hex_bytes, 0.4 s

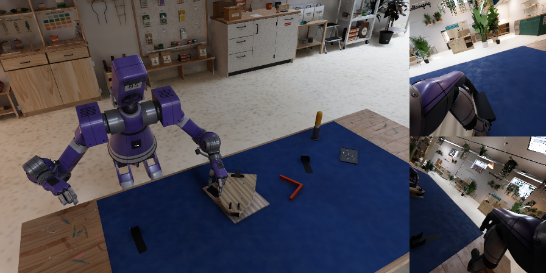R -572 843 836, 34 91 -25, 74 -42 -52, 29, tips 16 16 107, 16 77 108, 6 43 74, -10 40 66. L 0 987 1052, -22 94 -26, -56 9 82, 46, tips 16 -5 124, 15 -87 125, 6 -45 63, -10 -44 56. Base. Camera 1104, -3 54 84, 100 5 0

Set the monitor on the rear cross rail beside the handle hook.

800800800800800800B2780080080080080080080080080080080080064C6967389EFA0E342AFC800800800800800800800800800800800800800800800
